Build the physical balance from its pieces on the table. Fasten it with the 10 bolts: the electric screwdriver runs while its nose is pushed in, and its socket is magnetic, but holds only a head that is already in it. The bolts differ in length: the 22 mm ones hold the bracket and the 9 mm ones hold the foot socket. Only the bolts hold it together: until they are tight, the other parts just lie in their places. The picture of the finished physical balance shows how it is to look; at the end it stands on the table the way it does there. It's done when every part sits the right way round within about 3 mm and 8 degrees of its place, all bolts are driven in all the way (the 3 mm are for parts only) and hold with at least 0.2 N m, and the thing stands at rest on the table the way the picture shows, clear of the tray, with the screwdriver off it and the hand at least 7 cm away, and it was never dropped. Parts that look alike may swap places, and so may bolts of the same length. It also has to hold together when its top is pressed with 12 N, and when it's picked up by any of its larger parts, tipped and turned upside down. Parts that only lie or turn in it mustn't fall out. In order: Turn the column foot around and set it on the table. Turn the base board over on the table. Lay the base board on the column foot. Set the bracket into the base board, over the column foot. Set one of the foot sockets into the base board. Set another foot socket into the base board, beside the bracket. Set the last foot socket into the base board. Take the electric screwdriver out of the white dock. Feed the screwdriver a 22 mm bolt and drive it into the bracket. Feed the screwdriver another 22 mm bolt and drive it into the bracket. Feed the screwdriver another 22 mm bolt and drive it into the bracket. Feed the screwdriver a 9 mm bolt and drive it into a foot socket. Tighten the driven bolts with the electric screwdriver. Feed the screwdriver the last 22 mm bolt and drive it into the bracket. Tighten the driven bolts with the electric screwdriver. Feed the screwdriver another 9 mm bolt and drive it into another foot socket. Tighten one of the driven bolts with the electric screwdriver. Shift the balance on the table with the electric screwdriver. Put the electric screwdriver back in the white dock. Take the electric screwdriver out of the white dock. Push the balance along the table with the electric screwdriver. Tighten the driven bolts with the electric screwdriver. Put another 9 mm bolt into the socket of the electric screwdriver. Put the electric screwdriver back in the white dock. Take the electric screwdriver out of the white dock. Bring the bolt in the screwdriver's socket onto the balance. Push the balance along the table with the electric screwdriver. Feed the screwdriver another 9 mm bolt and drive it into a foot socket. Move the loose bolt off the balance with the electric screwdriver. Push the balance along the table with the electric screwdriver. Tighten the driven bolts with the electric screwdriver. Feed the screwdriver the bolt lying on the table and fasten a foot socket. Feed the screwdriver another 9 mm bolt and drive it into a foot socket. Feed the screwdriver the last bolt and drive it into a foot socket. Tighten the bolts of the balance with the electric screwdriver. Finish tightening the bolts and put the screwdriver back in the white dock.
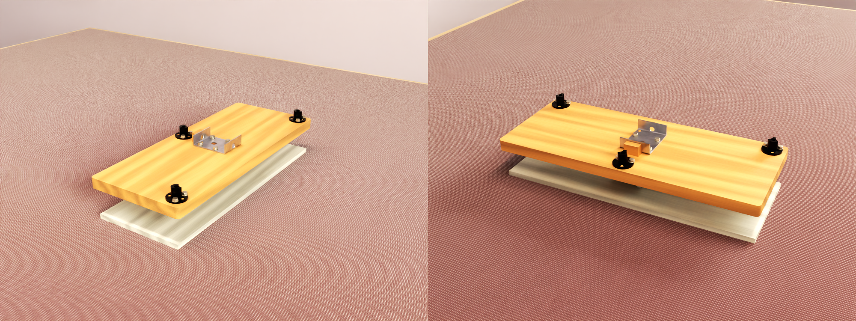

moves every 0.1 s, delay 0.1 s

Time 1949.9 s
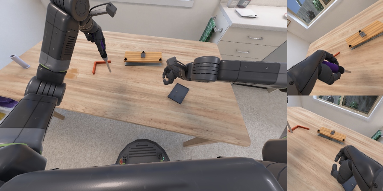C558 R524596337462592502502498600001t517535606i518559607m507543574r490540566l479539560e618545290 L447569364496600495519496402023t516474623i524437625m507436625r490457556l478458551e410573303 E497553

R509506499500503500500
R517512498499506499500
R525519497499509499500
R533527498499512498500
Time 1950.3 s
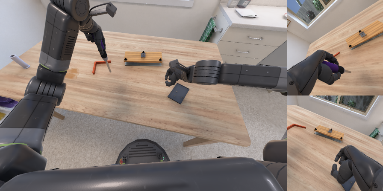C558 R531601337463593504510499600001t517535606i518559607m507543574r490540566l479539560e621548286 L447569364497600495519496402023t516474623i524437625m507436625r490457556l478458551e410573303 E497553

R539532498499513498500
R543534498499514498500
R543534497499515498500e513508477
R542533497498515498500
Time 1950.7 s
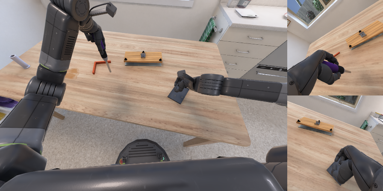C558 R545613337466594509526501597001t517535606i518559607m507543574r490540566l479539560e626552279 L447569364497600495519496402023t516474623i524437625m507436625r490457556l478458551e410573303 E497553

R540532497498514498500
R536529497499512498500
R530524497499510498500
R520517497499507499500
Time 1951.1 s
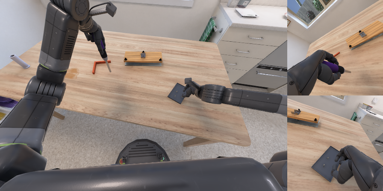C558 R561625337470595513543502590001t517535606i518559607m507543574r490540566l479539560e629555271 L447569364496600495519496402023t516474623i524437625m507436625r490457556l478458551e410573303 E497553

R512510498500505499500
R505504499
hold
R499499499500500500500
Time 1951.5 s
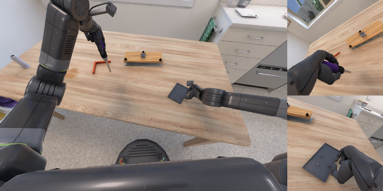C558 R566630336472595514548502587001t517535606i518559607m507543574r490540566l479539560e630556269 L447569364496600495519496402023t516474623i524437625m507436625r490457556l478458551e410573303 E497553

Li498510497
hold
hold
hold
